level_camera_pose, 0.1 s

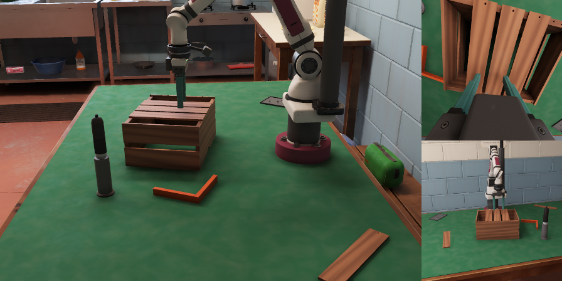R -97 445 1384, 0 100 0, 7 0 100, 53. Camera 1376, -1 39 92, 100 2 0
R476611596500600500507500600053

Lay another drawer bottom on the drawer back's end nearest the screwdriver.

R482609587500600500480500598053
